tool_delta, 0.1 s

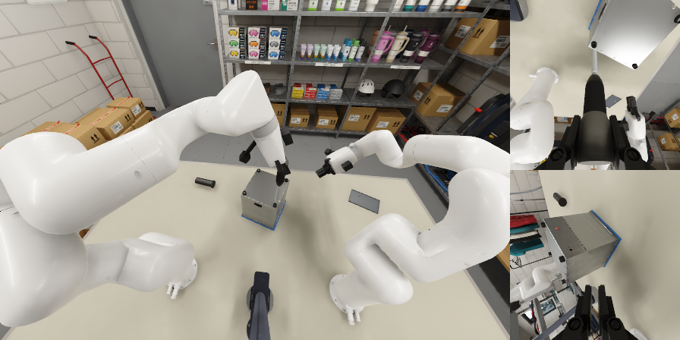R 317 594 543, -79 57 -21, 59 80 -4, 8. L 87 379 378, 42 91 1, -3 0 100, 34. Camera 1568, 0 73 68, 100 0 0

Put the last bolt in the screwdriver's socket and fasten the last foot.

R500530483488508542501 L500500499500500500486
